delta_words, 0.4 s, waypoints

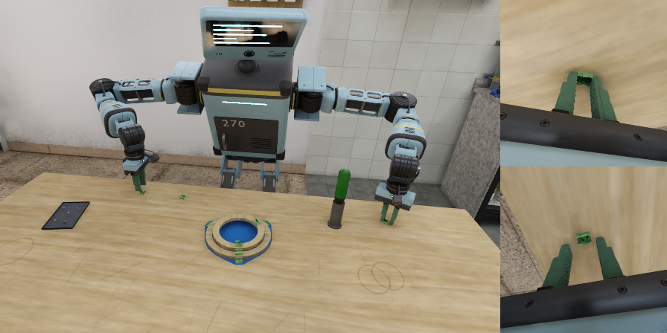R -408 620 986, 0 100 0, -10 0 -99, 34. L 492 641 828, 0 100 -1, -80 0 60, 19. Base. Camera 656, 1 47 88, 100 -2 0

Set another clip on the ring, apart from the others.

R right 0 L up 24 close 19 B500500500
